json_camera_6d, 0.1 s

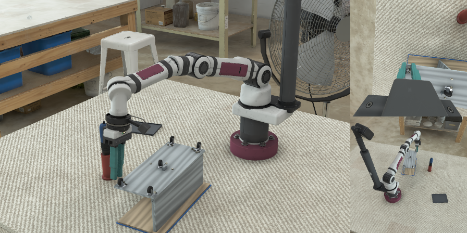R -164 161 1456, -6 95 30, 50 -23 84, 13. Camera 887, -3 -91 -41
{"arm": {"position": [-0.164, 0.161, 1.456], "rotation": [-0.865, -0.201, 0.460, 0.498, -0.227, 0.837], "gripper": 0.013}}

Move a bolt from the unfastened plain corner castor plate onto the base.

{"arm": {"position": [-0.162, 0.165, 1.457], "rotation": [-0.865, -0.201, 0.460, 0.497, -0.227, 0.837], "gripper": 0.013}}
